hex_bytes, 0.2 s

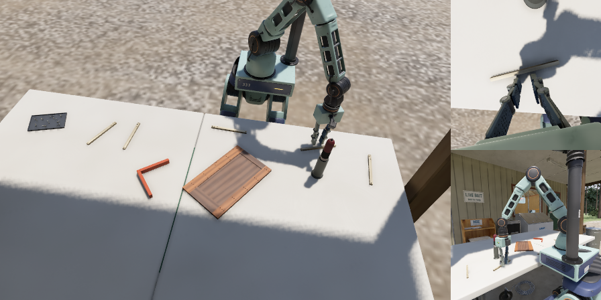R 450 1002 964, 0 100 0, -98 0 -20, 24. Base. Camera 1035, 4 75 66, 100 -5 0

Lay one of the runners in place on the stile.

83D8067D2800800800D2C800800800
